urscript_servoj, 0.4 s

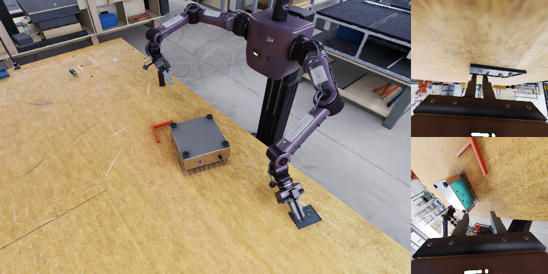R joints 101 64 -112 75 -66 56 -42, 517 -315 965, -1 75 -66, -50 -57 -65, 48. L joints 80 53 -123 66 -59 -45 12, 508 616 788, 15 81 -57, -98 18 0, 13. Torso joints 707. Base. Camera 1136 780 1748, -45 -56 -70, -78 62 0
servoj([1.7611, 1.1238, -1.9612, 1.3050, -1.1491, 0.9720, -0.7400]) # right
rq_move(143) # right
servoj([1.3904, 0.9229, -2.1455, 1.1551, -1.0250, -0.7857, 0.2044]) # left
rq_move(224) # left
set_torso([0.707])
set_base([0.000, 0.000, 0.0000])

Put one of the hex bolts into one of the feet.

servoj([1.7606, 1.1251, -1.9601, 1.3065, -1.1478, 0.9706, -0.7386]) # right
servoj([1.3835, 0.9201, -2.1460, 1.1499, -1.0193, -0.7850, 0.2042]) # left
set_base([0.000, 0.000, -0.0003])
